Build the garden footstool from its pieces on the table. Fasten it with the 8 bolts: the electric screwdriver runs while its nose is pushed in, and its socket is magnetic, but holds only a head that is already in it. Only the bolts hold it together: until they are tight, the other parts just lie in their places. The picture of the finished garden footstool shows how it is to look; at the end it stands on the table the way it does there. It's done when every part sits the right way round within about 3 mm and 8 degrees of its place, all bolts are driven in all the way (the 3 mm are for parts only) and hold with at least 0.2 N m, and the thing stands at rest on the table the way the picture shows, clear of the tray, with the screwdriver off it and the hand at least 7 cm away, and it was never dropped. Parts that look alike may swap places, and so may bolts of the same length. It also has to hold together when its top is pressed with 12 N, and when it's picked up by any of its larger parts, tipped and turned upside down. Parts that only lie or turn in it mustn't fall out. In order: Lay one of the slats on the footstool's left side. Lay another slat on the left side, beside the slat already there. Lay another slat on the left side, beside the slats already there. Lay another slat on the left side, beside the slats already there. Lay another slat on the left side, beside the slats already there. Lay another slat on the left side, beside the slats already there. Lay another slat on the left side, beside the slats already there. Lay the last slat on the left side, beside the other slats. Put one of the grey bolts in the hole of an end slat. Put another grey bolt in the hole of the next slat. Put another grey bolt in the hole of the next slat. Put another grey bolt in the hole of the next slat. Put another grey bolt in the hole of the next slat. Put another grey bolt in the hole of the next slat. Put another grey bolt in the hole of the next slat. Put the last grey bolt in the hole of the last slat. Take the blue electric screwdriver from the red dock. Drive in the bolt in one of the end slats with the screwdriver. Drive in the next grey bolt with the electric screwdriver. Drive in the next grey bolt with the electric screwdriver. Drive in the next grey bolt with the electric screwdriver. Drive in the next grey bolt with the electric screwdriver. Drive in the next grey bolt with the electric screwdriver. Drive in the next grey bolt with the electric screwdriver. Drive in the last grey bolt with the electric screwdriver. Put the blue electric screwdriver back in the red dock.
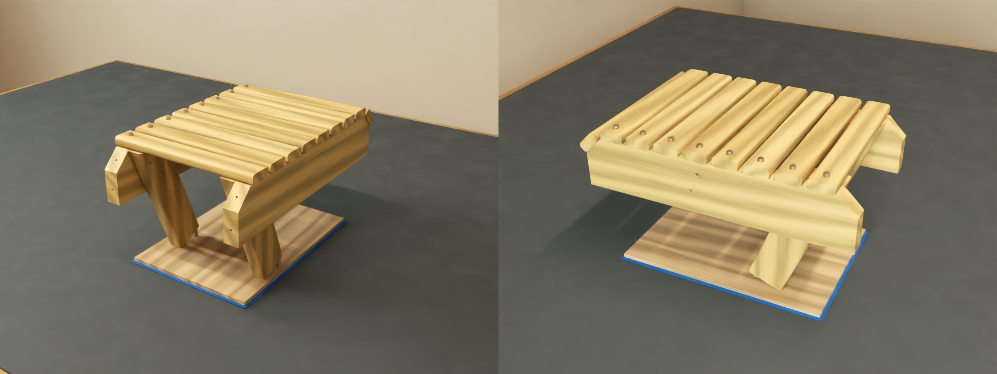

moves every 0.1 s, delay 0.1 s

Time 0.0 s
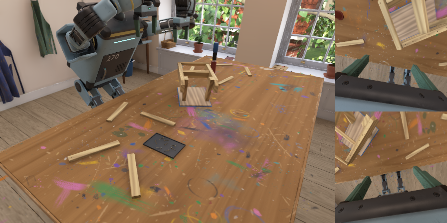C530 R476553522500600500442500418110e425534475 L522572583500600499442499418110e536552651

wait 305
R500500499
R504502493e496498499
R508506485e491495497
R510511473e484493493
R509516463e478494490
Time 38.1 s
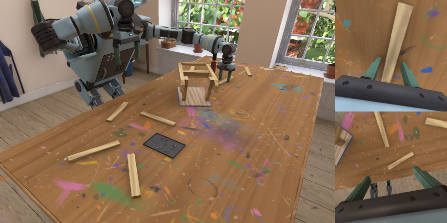C530 R458576489500600500442500418110e390545458 L600641596500600499572499430052e537575639

L500501500
L500501500500500500460
L500500501500500500460
L500500500500500500460
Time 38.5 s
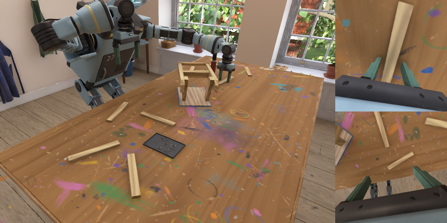C530 R458576489500600500442500418110e390545458 L600641596500600499572499430044e537575640

L500500500500500500463
hold
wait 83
L500499500
L496492500
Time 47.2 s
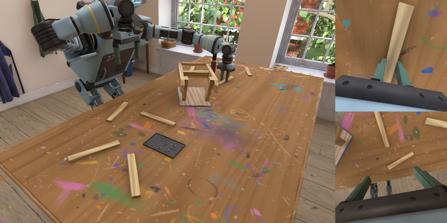C530 R458576489500600500442500418110e390545458 L600641596500600499572499430027e537575640

L492484500
L483476500501504501500
L474471499502507501500e500481525
L467469499502509500500
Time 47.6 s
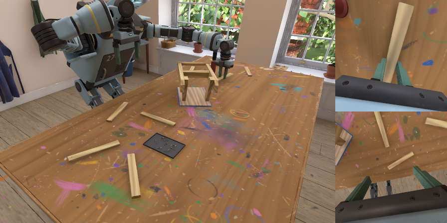C530 R458576489501600500442500418110e391545458 L593632595500600500568500427027e538570648

L464469499502510501500
L463468499502512501500
L462470499503513502500
L460470499503513502500
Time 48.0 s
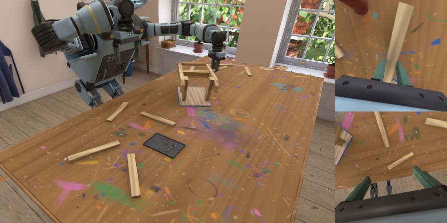C530 R458576489501600500442500418110e391545458 L577618595501600504554503416027e536563658

L460470499503513502500
L460471497503514502500e497486507
L460473495503514502500
L459474492503514502500
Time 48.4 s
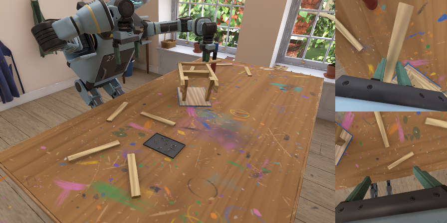C530 R458575489501600500442500418110e390544458 L560606594500600508536507407027e535558662

L459475489504514502500
L461474482503514502500
L465476475503513502500e502483475
L472483466503512502500e501476465
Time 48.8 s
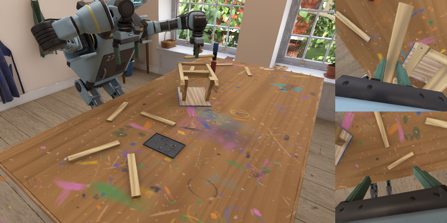C530 R458576489500600500442500418110e391545458 L544595587500599512516512402027e535552655

L479490460502511502500
L486497460502509502500
L491505465501507502500e499497464
L495509476500504501500
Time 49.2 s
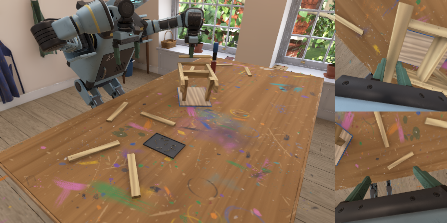C530 R458576488500600500442500418110e390545458 L537593570499599516502516401027e535547638

L497511486
L499508494
hold
hold
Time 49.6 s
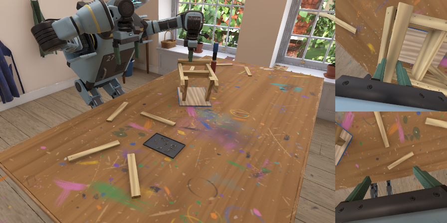C530 R458576489501600500442500418110e391545458 L536597566499599515501515401027e535548634

L500500500
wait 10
L500501500
L501503501501500499500
L501505501
L500505500500500500500
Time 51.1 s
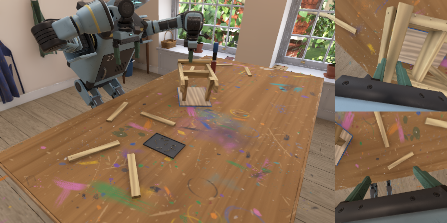C530 R458576489500600500442500418110e390545458 L536598567500599516501516401027e536549634

L500505500
L500505500
L500504500
L500503500
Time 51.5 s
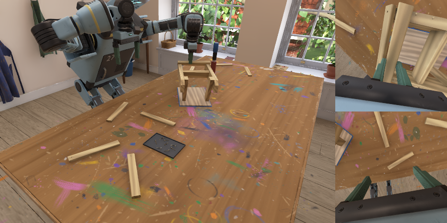C530 R458576489500600500442500418110e390545458 L536600566500599516501516401027e536550634

L500503500
L500504500
hold
L500500500
hold
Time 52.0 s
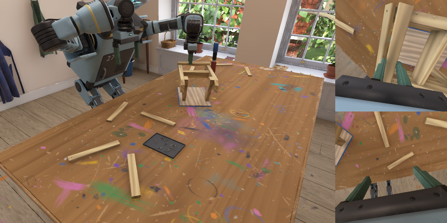C530 R458576489500600500442500418110e390545458 L536601566500599516501516401027e536550634

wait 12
L500500500500500500514
L500500500500500500511
hold
hold
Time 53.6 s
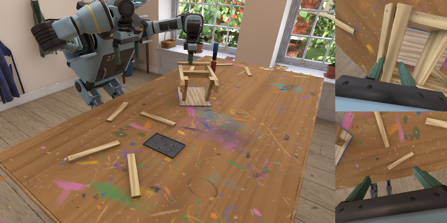C530 R458576489500600500442500418110e391545458 L536601566500599516501516401038e536550634

hold
L501497500
L501493500
L500487499
L500482498
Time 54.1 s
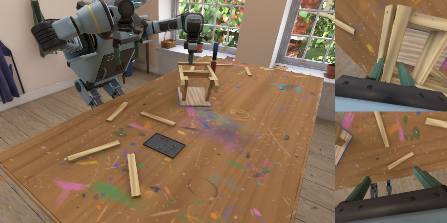C530 R458576489500600500442500418110e391545458 L537599566500599516501516401038e536549634

L500478497
L500479497e496485497
L500487499
L500496500
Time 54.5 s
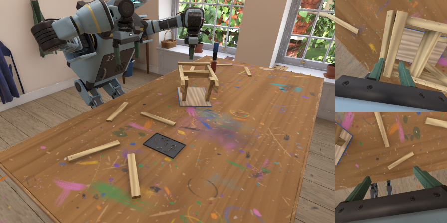C530 R458576489501600500442500418110e390544458 L537590565500599516501516401038e534544633

hold
hold
hold
hold
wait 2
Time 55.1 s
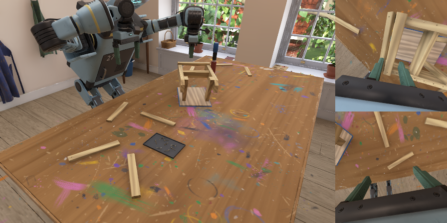C530 R458576489500600500442500418110e390544458 L537590565500599516501516401038e534544633

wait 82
L501500507500501500500
L502500516500502500514
L504503528499507501500
L506508539498515502500
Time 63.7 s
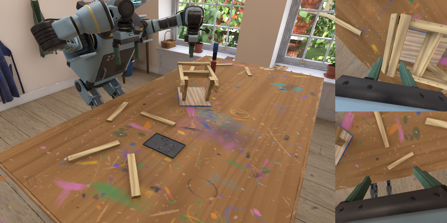C530 R458576488501600500442500418110e390544458 L537590572500599515496515401052e535545640

L507512545498521503500e500511548
L507514547498524504500
L508516547498527504500
L508517548498530504500
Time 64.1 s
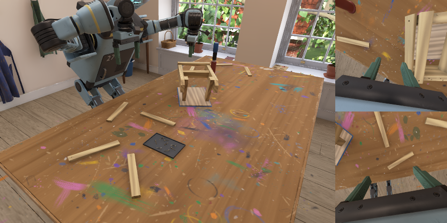C530 R458576489501600500442500418110e390545458 L541596592500599511461511409052e534552662

L508517548498531504500
L509517548498532503500
L509517548498532503500
L508518548498533503500
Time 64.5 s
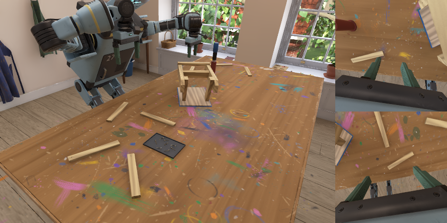C530 R458576489501600500442500418110e390545458 L544604613500600508423505437052e526560683

L508517547497533502500
L509516546497532502500
L508516547498531502500
L508517548498530501500
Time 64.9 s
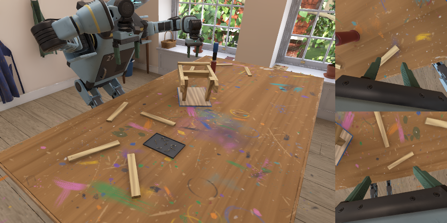C530 R458576489501600500442500418110e390545458 L548611634500600503402501480052e513565700

L507516547498528500500
L507515545498525500500e469509524
L506514539498520500500
L506513532499515500500
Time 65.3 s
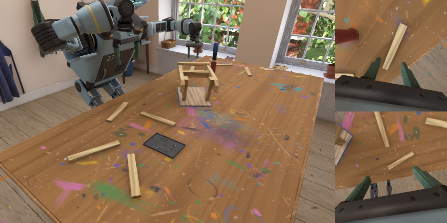C530 R458576489500600500442500418110e391545458 L551618653500600500401500517052e500568711

L504508520500509500500
L501504508
hold
hold
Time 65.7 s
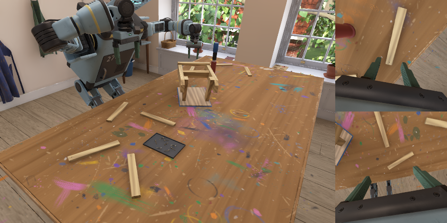C530 R458576489501600500442500418110e391545458 L552620659500600500403500524052e497568713

hold
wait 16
L499507497
L497516494
L497525492
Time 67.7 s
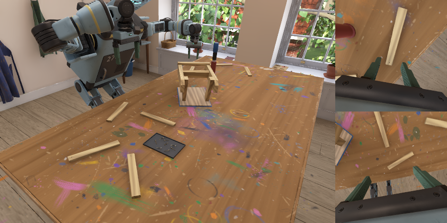C530 R458576489501600500442500418110e391545458 L551622658500600500403500524052e497568713

L497530492
L498528494
L499523496
L499518498
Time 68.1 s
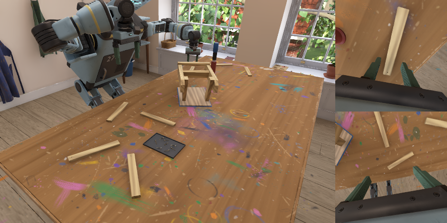C530 R458576489500600500442500418110e391545458 L550634655500600500403500524052e499569711

L499513499
L499509499
L500506499
L500505500
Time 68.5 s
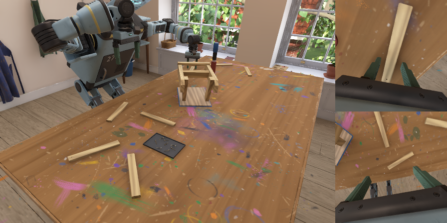C530 R458576489501600500442500418110e391545458 L550640654500600500403500524052e500569711

L500503500
L500502500
hold
hold
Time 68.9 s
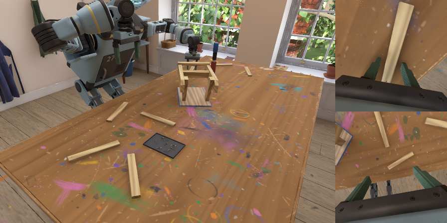C530 R458576489500600500442500418110e391545458 L550641654500600500403500524052e500569711

L500499500500500500460
L500499500500500500460
L500500500500500500460
L500500500500500500471
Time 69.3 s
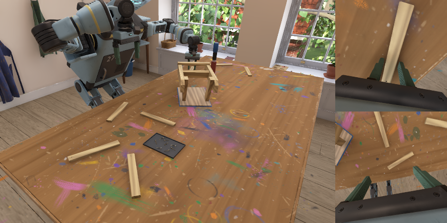C530 R458576489500600500442500418110e391545458 L550641654500600500403500524027e500569711

hold
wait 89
R498504501500501500500 L500495498
R495510503500503500460 L499487494
R492520505500510500460 L498477488500496500500
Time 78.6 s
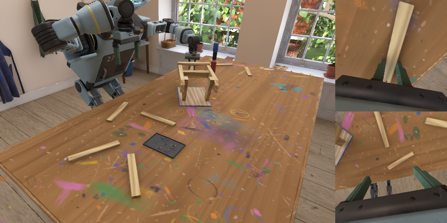C530 R457577489501600500441500419109e390546458 L550639653500600500403500524027e501569711

R490529505500519500460 L498469482500490500500
R488534505500526500465 L497465476501485500500
R487534506500530500500 L496465470502482500500
R488534506500531500500e486509498 L495465467502480500500
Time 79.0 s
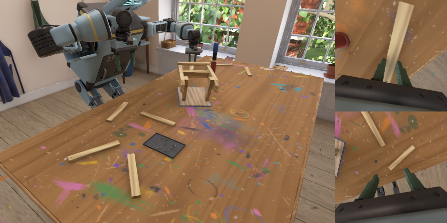C530 R452590491500600500419500441053e385552456 L549626645501600501400501508027e506568707

R490534505500531500500 L494464466502478500500e525496478
R490533505500531500500 L493463467502477500500
R489533506501531499500 L494464467502476499500
R488534506501529500500 L494468466502475499500
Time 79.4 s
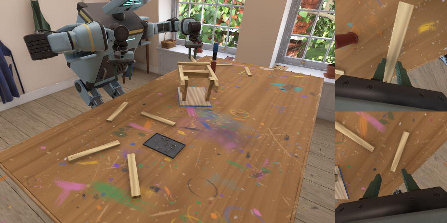C530 R448605494500600500401500484053e380556455 L546610630501600504403502474027e517566696

R489532505500527500500 L495468464502474499500e525487467
R491528505500522500500 L495470462502474499500
R492522504500515500500 L495472460502473498500
R494514502500509500500 L495477458502473498500e520484458
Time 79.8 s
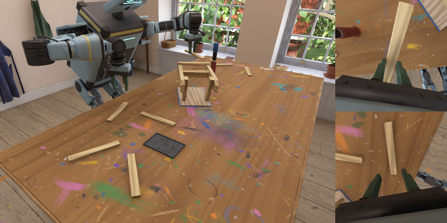C530 R443618496500600500402500521053e377560455 L544596614500600507420504440027e528560680

Re498505500 L495481457502474498500e516478458
R500501500 L494487456502475498500e510472458
Re500502500 L493493454502475497500e507473457
L493497453502476497500
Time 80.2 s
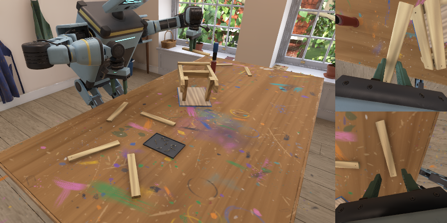C530 R442621496500600500403500526053e377562455 L541589595499599511450509414027e533549661

L493501452501477497500
L493508453501478497500
L493510453501480497500e501495454
L494513456501482497500
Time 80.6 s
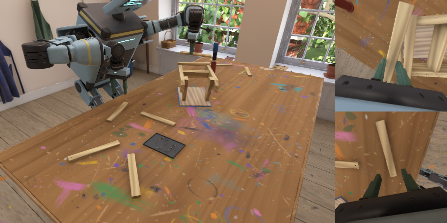C530 R442620496500600500403500526053e377561455 L538590574499599514482513403027e535546640

L495515462501485497500
L496516472500490498500
L498515482
L499511491
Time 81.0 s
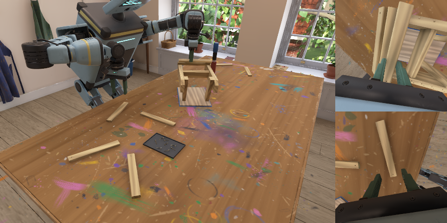C530 R442620496500600500403500526053e377561455 L536597559500599515502515401027e534548627

L500505497500500500500
hold
hold
hold
